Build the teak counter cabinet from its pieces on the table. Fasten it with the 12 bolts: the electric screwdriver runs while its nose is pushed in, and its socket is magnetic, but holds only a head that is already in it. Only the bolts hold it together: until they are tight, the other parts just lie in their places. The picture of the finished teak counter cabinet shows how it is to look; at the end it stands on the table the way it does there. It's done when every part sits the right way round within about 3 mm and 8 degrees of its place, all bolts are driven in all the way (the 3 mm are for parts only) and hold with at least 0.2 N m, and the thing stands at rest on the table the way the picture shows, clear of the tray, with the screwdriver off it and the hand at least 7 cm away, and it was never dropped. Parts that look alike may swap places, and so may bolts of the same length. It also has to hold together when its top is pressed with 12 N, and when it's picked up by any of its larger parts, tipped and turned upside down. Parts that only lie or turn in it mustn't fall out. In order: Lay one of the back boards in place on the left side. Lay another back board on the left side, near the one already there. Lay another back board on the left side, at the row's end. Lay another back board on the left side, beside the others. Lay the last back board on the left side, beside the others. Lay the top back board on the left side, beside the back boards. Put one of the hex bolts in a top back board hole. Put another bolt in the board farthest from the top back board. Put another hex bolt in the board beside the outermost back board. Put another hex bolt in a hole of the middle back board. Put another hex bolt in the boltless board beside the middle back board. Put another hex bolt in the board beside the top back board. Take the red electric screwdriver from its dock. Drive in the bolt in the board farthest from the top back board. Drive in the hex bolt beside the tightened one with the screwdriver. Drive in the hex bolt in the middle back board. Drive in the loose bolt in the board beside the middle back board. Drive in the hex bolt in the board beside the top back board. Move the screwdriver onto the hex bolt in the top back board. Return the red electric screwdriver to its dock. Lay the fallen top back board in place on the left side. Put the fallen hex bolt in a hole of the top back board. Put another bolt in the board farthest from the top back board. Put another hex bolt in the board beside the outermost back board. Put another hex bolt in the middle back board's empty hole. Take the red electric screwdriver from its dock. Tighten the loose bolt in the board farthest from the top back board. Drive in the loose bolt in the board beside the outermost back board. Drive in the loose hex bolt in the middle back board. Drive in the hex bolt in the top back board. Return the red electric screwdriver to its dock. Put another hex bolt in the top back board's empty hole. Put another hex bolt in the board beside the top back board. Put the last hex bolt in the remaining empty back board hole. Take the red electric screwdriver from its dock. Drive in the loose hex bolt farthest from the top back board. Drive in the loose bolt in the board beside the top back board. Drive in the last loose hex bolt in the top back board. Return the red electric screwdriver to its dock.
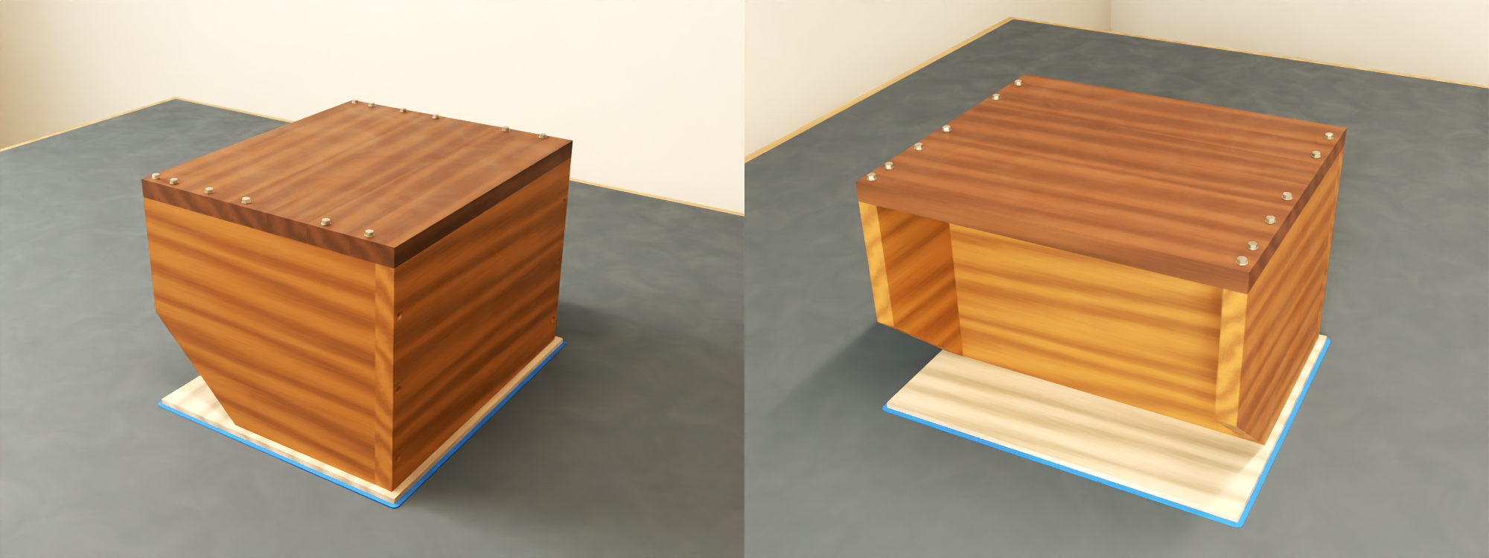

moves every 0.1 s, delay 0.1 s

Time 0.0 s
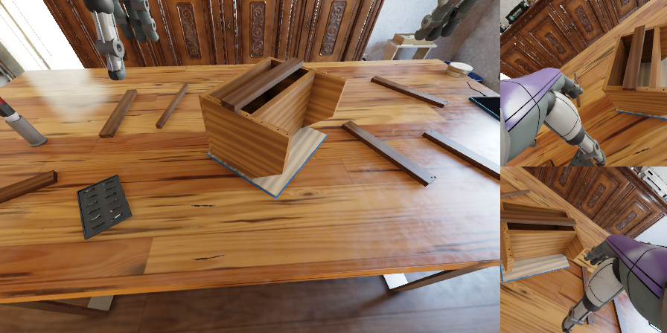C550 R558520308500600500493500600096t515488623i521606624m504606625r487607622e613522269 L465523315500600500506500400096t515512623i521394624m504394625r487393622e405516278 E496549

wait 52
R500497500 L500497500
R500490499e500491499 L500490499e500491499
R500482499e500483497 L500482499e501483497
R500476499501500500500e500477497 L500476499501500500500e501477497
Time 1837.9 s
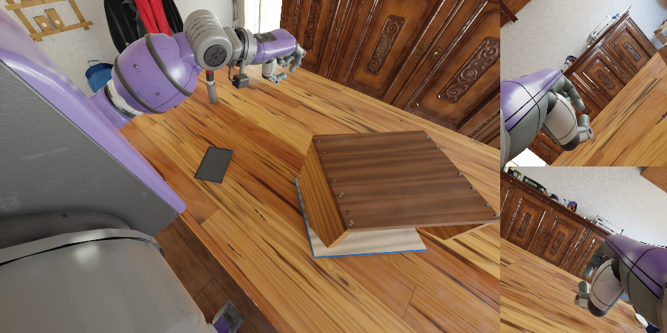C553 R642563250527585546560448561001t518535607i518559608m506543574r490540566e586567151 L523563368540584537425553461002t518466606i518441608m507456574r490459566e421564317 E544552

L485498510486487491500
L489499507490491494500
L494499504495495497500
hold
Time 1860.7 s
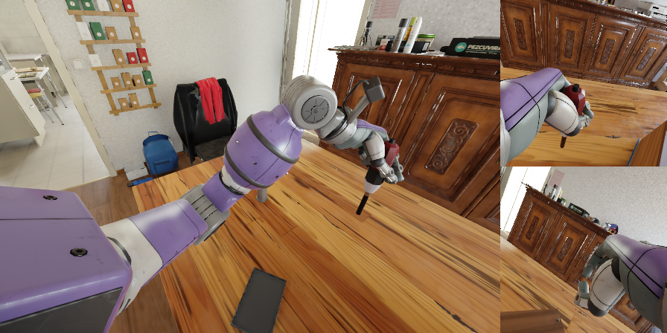C535 R640569258523585548555448566001t518535607i518559608m506543574r490540566e593573156 L568557320552572453435497424000t514458621i522453624m506451623r490456555e475578318 E540535

L523486466499506500500
L524487465500506500500
L523488466500506500500
L521487466499506499500t506474488e523488496
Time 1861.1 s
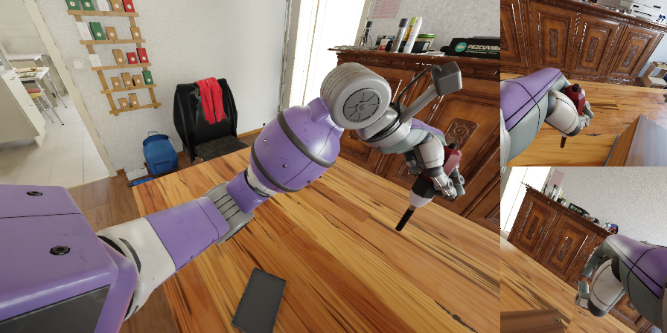C535 R640569258523585548555448566001t518535607i518559608m506543574r490540566e593573156 L578552305547571448429496430000t514458621i522453624m506451623r490456555e488575316 E540535

L519487469499505499500e516484501
L514491478500504500500
L509494487500502500500t506474487i496516491m499515490e505489503
hold
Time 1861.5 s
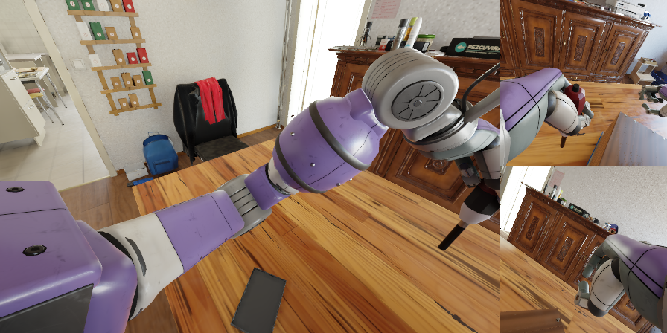C535 R640569258523585548555448566001t518535607i518559608m506543574r490540566e593573156 L586547293544570444424496436000t514458622i522453624m506451623r490456555e496569315 E540535

hold
Li496516492m499515491
L500499500
hold
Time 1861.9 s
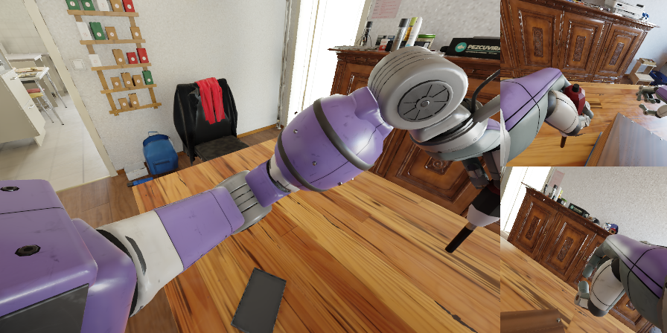C535 R640569258523585548555448566001t518535607i518559608m506543574r490540566e593574156 L586547292544570444424496435000t514458622i522453624m506451623r490456555e496568316 E540535

Lm499515490
Li495517491 B497500497
B487499490
B473497480
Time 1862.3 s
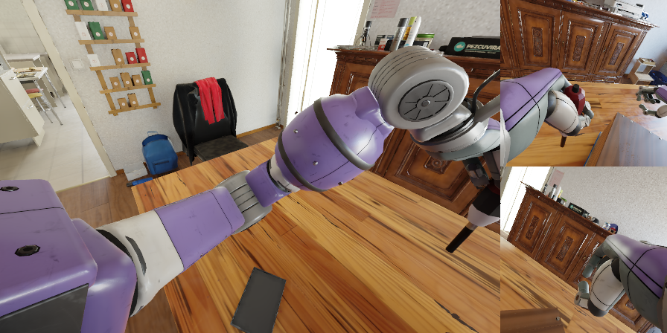C535 R640570258523585548555448566001t518535607i518559608m506543574r490540566e593573156 L586547292544570444424496436000t514458622i523453624m506451623r490456555e496568316 E540535

B459496469
B449496462
B442495457
B440495455
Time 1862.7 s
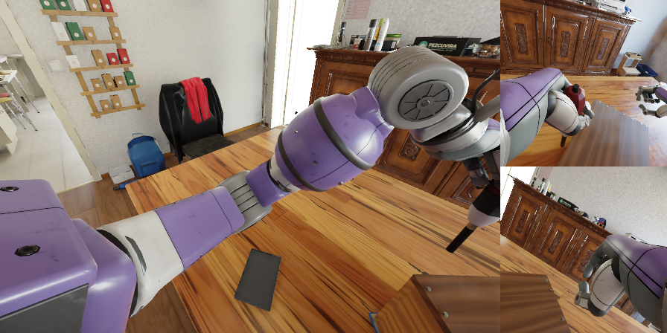C535 R640569258523585548555448566001t518535607i518559608m506543574r490540566e595573160 L586547292544570444424496436000t514458622i523453624m506451623r490456555e496568319 E540535

B442496456
B449496461
B459497468
B472498478
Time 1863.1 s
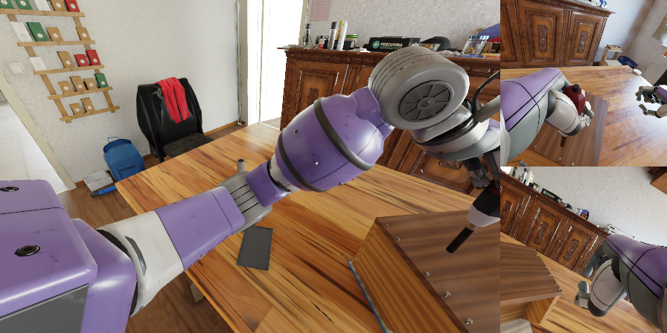C535 R640569258523584548555448565001t518535607i518559608m506543574r490540566e595574160 L587547292544570444424496436000t514458622i523453624m506451623r490456555e497568319 E540535

B484499487
hold
hold
hold
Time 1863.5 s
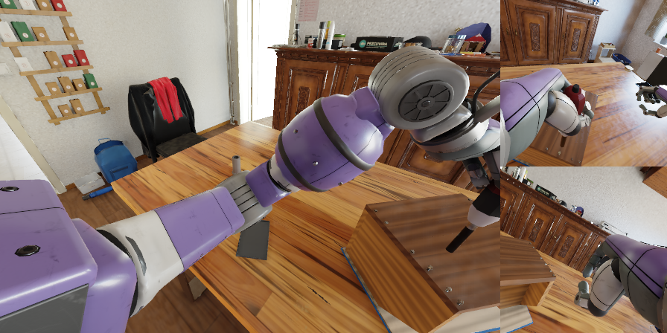C535 R640569258523585548555448566001t518535607i518559608m506543574r490540566e593574156 L587547292544570444424496435000t514458622i523453624m506451623r490456555e496568316 E540535

hold
hold
hold
hold
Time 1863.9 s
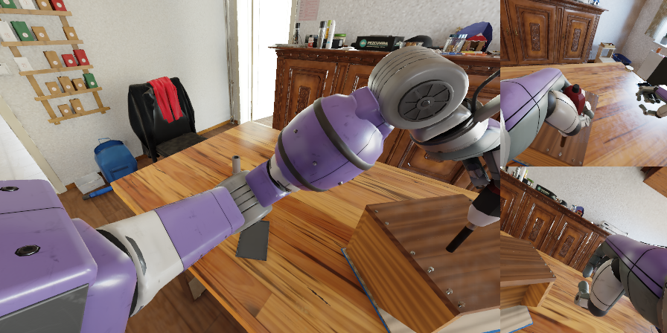C535 R640569258523585548555448566001t518535607i518559608m506543574r490540566e593574156 L586547292544570444424496435000t514458622i523453624m506451623r490456555e496568316 E540535

hold
hold
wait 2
E495501
E476505
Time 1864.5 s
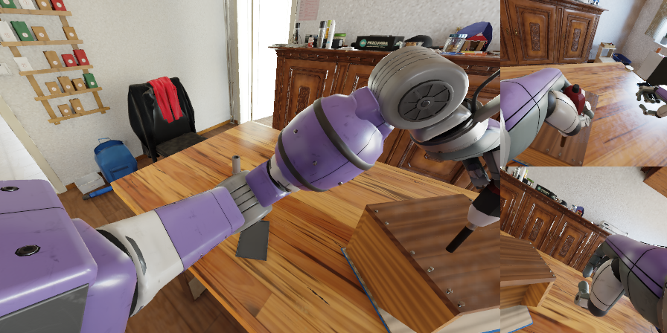C535 R640569258523585548555448566001t518535607i518559608m506543574r490540566e593573156 L586547292544570444424496435000t514458622i523453624m506451623r490456555e496568316 E540535

E445510
E411516
E384520
E370522
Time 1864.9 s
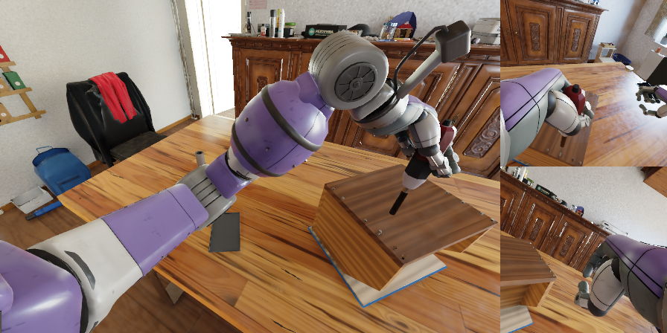C538 R628568293510585552536448577001t518535607i518559608m506543574r490540566e608572181 L567546312557570457443496418000t514458622i523453624m506451623r490456555e474567312 E525537

E372522
E388519
E417514
hold
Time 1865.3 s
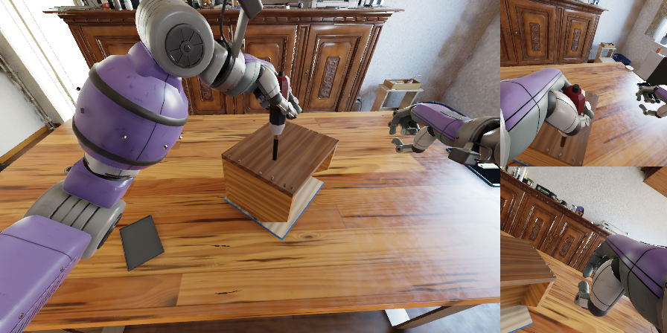C543 R577566349482585550492448585001t518535607i518559608m506543574r490540566e616570243 L515544335571570492492496400000t514458622i523453624m506451623r490456555e434565287 E494543

hold
hold
hold
Lt507474487
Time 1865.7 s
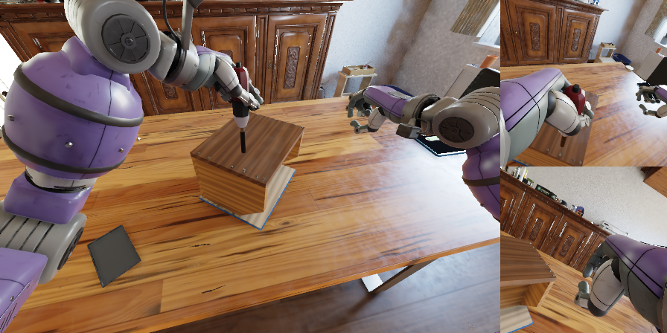C544 R562566357477585548482448584001t518535607i518559608m506543574r490540566e614570257 L502543336572570500504496400000t514458622i523453624m506451623r490456555e428564279 E488544

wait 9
Li495517490
hold
hold
Li495517491
hold
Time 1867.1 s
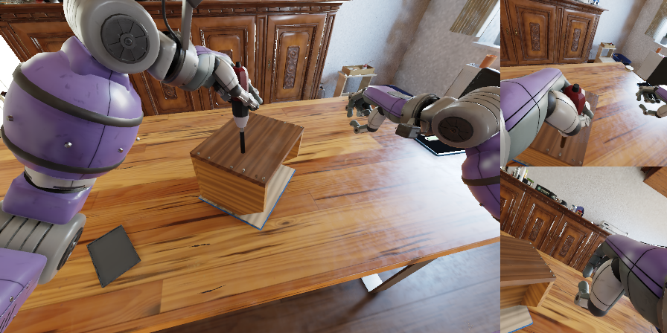C544 R562566357477585548482448584001t518535607i518559608m506543574r490540566e614570257 L502543336572570500504496400000t514458622i522453623m506451623r490456555e428564279 E488544

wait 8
Lt506474488
hold
hold
Lt507474487
hold
hold
L500502500
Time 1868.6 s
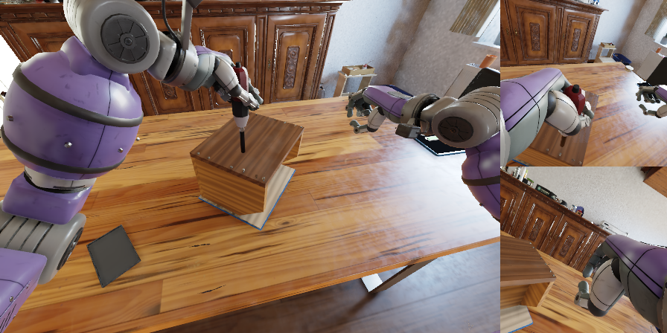C544 R562566357477585548482448584001t518535607i518559608m506543574r490540566e614570257 L502543336572570500504496400000t514458622i523453624m506451623r490456555e428564279 E488544

L500505500
L500510499
L500516499499500501500
L500518500
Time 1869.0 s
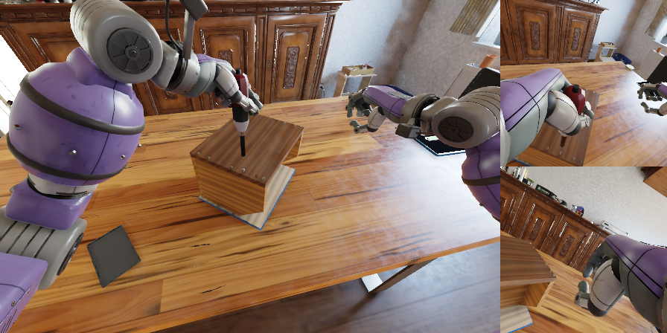C544 R562566357477585548482448584001t518535607i518559608m506543574r490540566e614570257 L502547336571570500504496400000t514458622i523453624m506451623r490456555e428566278 E488544

L501518500499500501500
L501514500
L500509500500500501500
hold
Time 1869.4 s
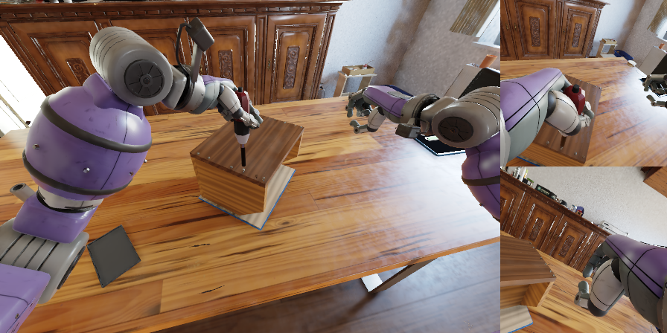C544 R562566357477585548482448584001t518535607i518559608m506543574r490540566e614570257 L503554336571571499504495400000t514458622i523453624m506451623r490456555e427570276 E488544

L500501499
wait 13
Li494518490
hold
hold
Lt507474488
hold
hold
Lt507474487
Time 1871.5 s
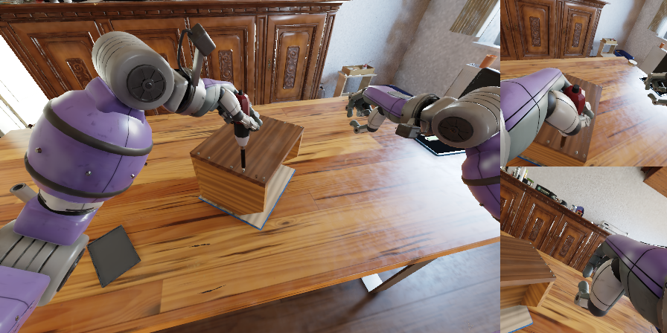C544 R562566357477585548482448584001t518535607i518559608m506543574r490540566e614570257 L503555336570571499504495400000t514458622i523454624m506451623r490456555e427571275 E488544

hold
L499501500
L499502501
L500502500
L500502500
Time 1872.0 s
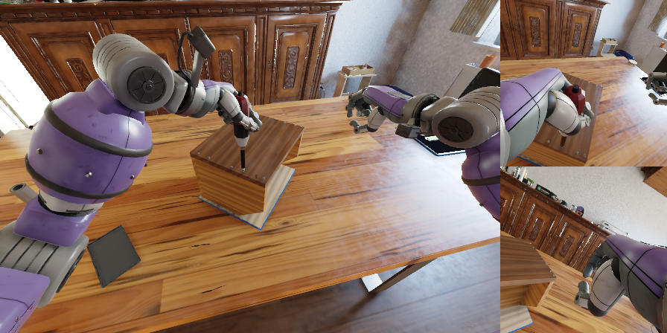C544 R562566357477585548482448584001t518535607i518559608m506543574r490540566e614570257 L502555336570571499504495400000t514458622i523454624m506451623r490456555e427571275 E488544

hold
hold
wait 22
L500501499t507474488
L501502499
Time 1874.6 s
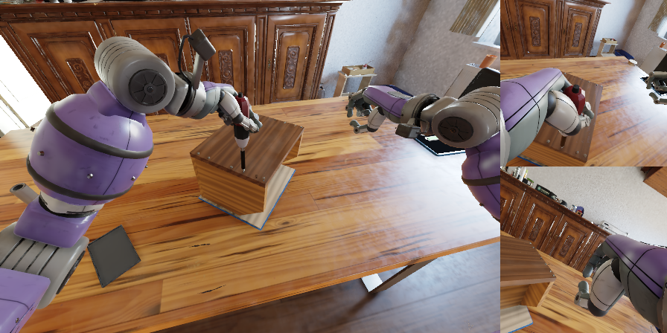C544 R562566357477585548482448584001t518535607i518559608m506543574r490540566e614570257 L503556336570571499504495400000t514458622i523454624m506451623r490456555e427572275 E488544

L500504500
L500504500
L500505500t507474487
L500505500
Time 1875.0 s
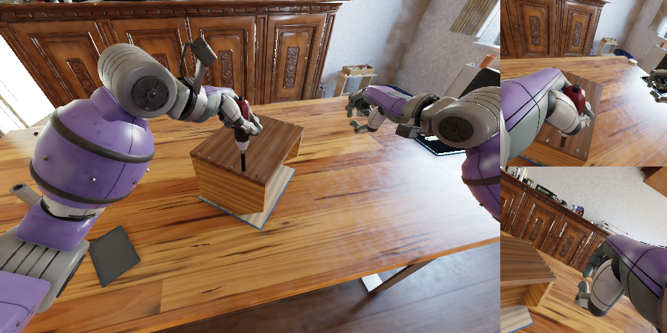C544 R562566357477585548482448584001t518535607i518559608m506543574r490540566e614570257 L503558336570571499504495400000t514458622i523454624m506452623r490456555e427573274 E488544

L500505500
L500505500
hold
hold
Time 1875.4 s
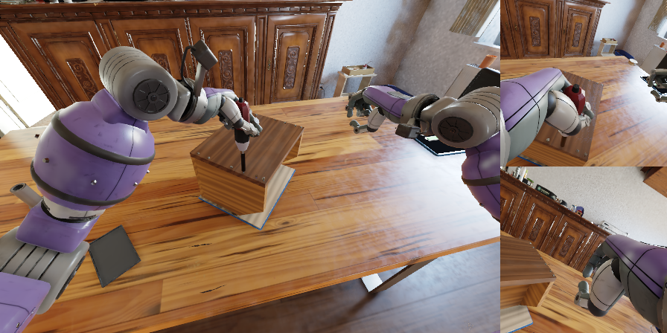C544 R562566357477585548482448583001t518535607i518559608m506543574r490540566e614570257 L503558336570571499504495400000t515458622i523454624m506452623r490456555e427573274 E488544

L500504500
hold
hold
L500504500
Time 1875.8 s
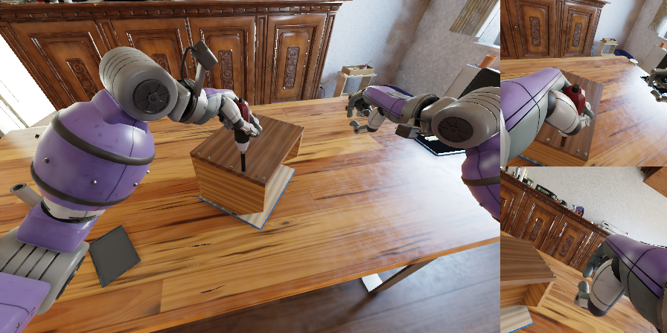C544 R562566357477585548482448584001t518535607i518559608m506543574r490540566e614570257 L503558336570571499504495400000t515458622i523454624m506452623r490456555e427573274 E488544

hold
hold
L500505500
hold
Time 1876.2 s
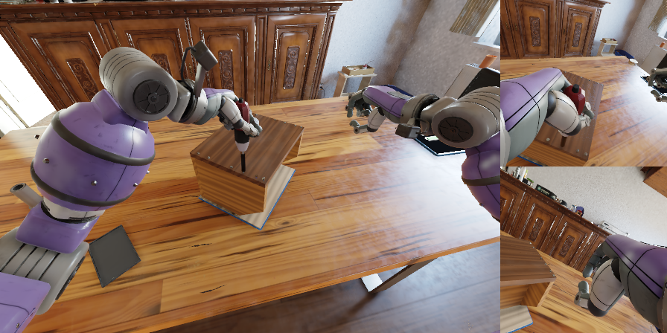C544 R562566357477585548482448584001t518535607i518559608m506543574r490540566e614570257 L503559336570571499504495400000t515458622i523454624m506452623r490456555e427573274 E488544

hold
hold
hold
hold
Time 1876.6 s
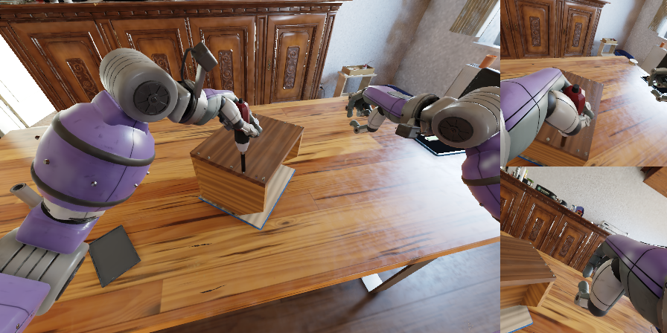C544 R562566357477585548482448583001t518535607i518559608m506543574r490540566e614570257 L503559336570571499504496400000t515458622i523454624m506452623r490456555e427573274 E488544

hold
L500505500
hold
Lt506474488
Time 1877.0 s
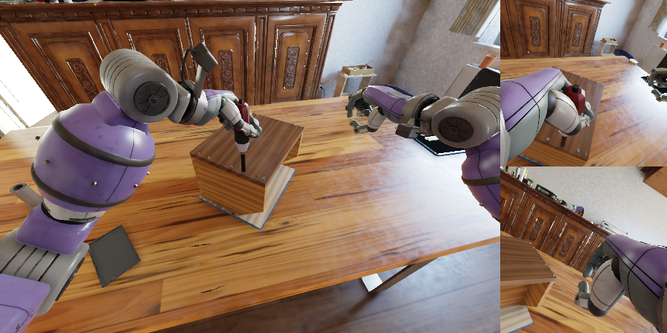C544 R562566357477585548482448583001t518535607i518559608m506543574r490540566e614570257 L503559336570571499504495400000t515458622i523454624m506452623r490456555e427574274 E488544

hold
hold
L500505501
hold
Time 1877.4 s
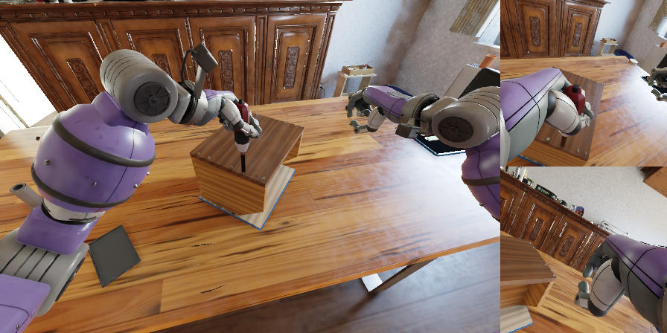C544 R562566357477585548482448583001t518535607i518559608m506543574r490540566e614570257 L503559336570571499504496400000t514458622i523454624m506452623r490456555e427574273 E488544

hold
hold
hold
L500505500
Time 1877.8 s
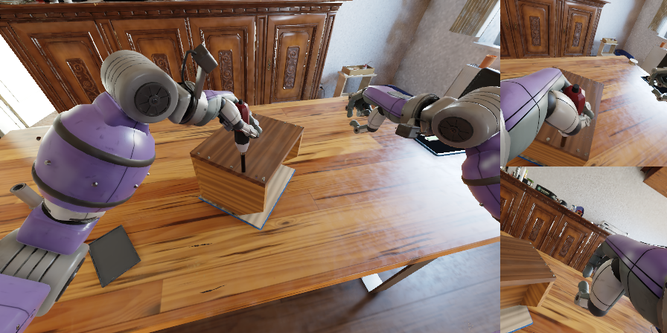C544 R562566357477585548482448583001t518535607i518559608m506543574r490540566e614570257 L503559336570571499504495400000t514458622i523454624m506452623r490456555e427574273 E488544

hold
hold
hold
hold
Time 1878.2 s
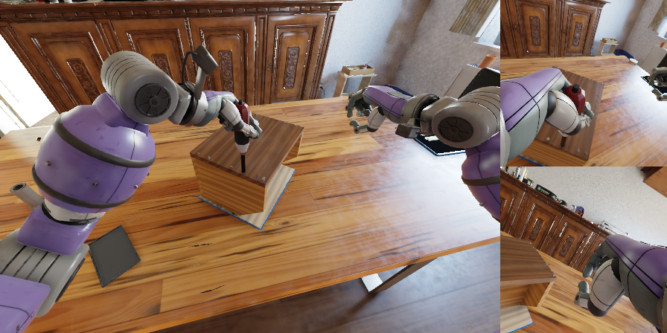C544 R562566357477585548482448583001t518535607i518559608m506543574r490540566e614570257 L503560336570571499504495400000t514458622i523454624m506452623r490456555e427574273 E488544

L501505500
hold
hold
hold
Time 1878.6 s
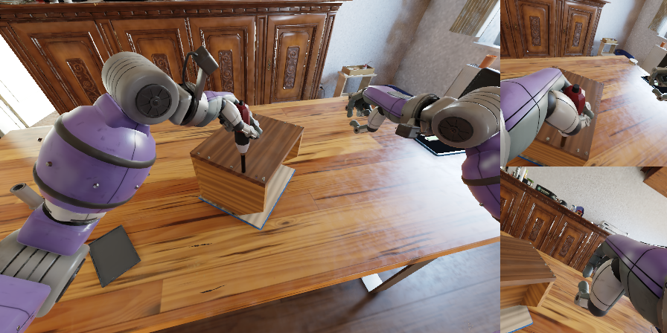C544 R562566357477585548482448583001t518535607i518559608m506543574r490540566e614570257 L503560336570571499504495400000t514458622i523454624m506452623r490456555e427574273 E488544

L500505500m499514491
hold
hold
hold
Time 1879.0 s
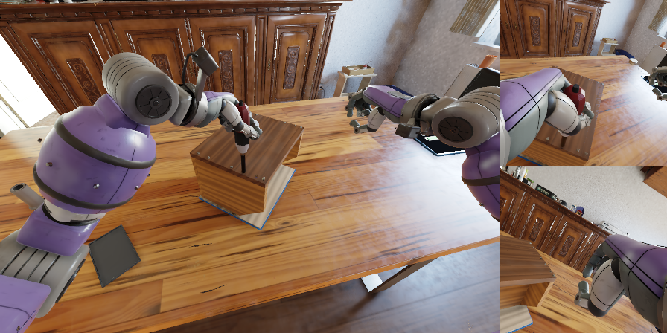C544 R562566357477585548482448583001t518535607i518559608m506543574r490540566e614570257 L503560336570571499504495400000t514458622i523454624m506452623r490456555e427574273 E488544

hold
L500505500
hold
hold
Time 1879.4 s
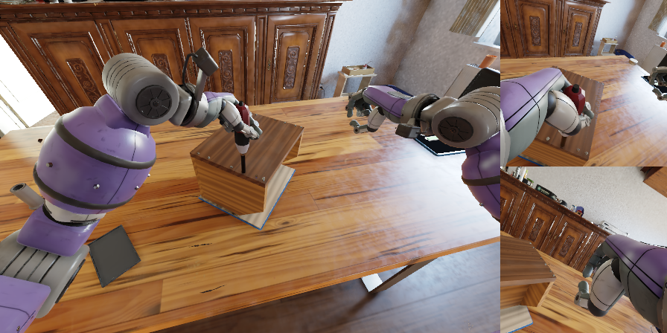C544 R562566357477585548482448583001t518535607i518559608m506543574r490540566e614570257 L503560336570571499504495400000t514458622i523454624m506452623r490456555e427574273 E488544

L500505500
hold
Lt506474487
hold
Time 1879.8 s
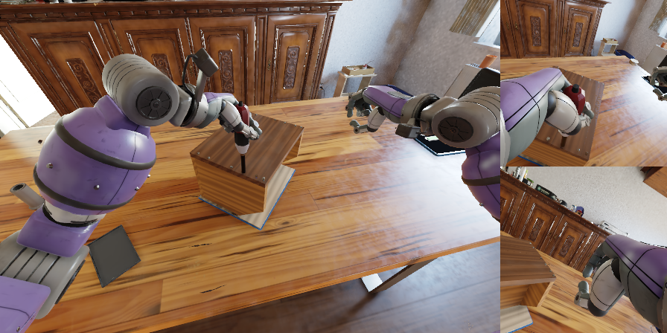C544 R562566357477585548482448583001t518535607i518559608m506543574r490540566e614570257 L503560336570571500504496400000t515458622i523453624m506452623r490456555e427574273 E488544

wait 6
Li494519489
hold
hold
L500502500
L501499499
L502495499
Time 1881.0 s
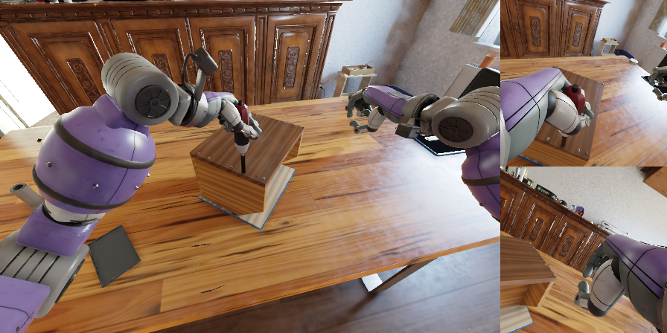C544 R562566357477585548482448583001t518535607i518559608m506543574r490540566e614570257 L502560336570571500504496400000t514458622i523454624m506452623r490456555e427574273 E488544

L506491497
L511488494
L515489491e505492507
L516495490e500490506
